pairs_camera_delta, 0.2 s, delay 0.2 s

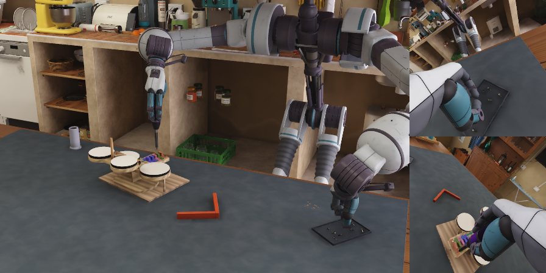R -175 -82 1733, -6 94 34, -10 33 -94, 24, tips 22 36 153, 34 79 154, 9 82 154. L 411 257 1422, 3 92 39, -3 39 -92, 0, tips 24 -45 133, 27 -72 136, 9 -54 93. Base. Camera 1547, 0 -93 -37

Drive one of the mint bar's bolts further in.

R: position x=+0 y=-4 z=-2 grip=-15 thumb thumb_x=+1 thumb_y=+24 thumb_z=-8 index index_x=-1 index_y=-7 index_z=-2 middle middle_x=+0 middle_y=-14 middle_z=-6 | L: position x=+0 y=+0 z=+0 index index_x=+0 index_y=+0 index_z=+0 middle middle_x=+0 middle_y=-1 middle_z=-1 | base forward=+0 left=+0 turn_left=+0.0
